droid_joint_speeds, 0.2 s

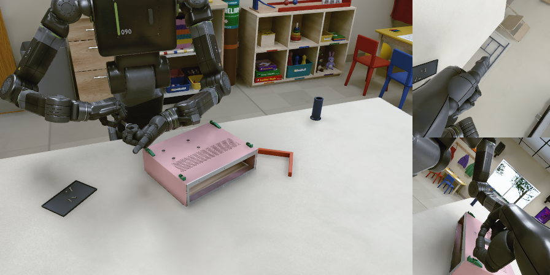R joints 12 40 -23 108 109 -80 -78, 288 -108 199, -11 54 -84, -24 80 55, 0, tips 19 39 107, 20 51 108, 6 45 63, -10 43 56, -22 42 51. L joints 27 8 -40 84 93 -36 94, 485 -133 289, 8 -85 53, -40 45 79, 0, tips 66 -95 80, 21 -42 77, 5 -35 70, -11 -32 68, -29 -46 76. Torso joints 394. Base. Camera 1390 -193 792, -81 27 -52, 32 95 0

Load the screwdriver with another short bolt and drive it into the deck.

[-0.03, 0.01, 0.01, 0.03, 0.00, 0.01, 0.00, 1.00, 0.000, 0.000, 0.000, 0.000, 0.000, 0.000, 0.000, 0.000, 0.000, 0.000, 0.000, 0.000, 0.000, 0.000, 0.000, 0.00, 0.00, 0.00, 0.00, 0.00, 0.00, 0.00, 1.00, 0.000, 0.000, 0.000, 0.000, 0.000, 0.000, 0.000, 0.000, 0.000, 0.000, 0.000, 0.000, 0.000, 0.000, 0.000, 0.000, 0.000, 0.000, 0.00]
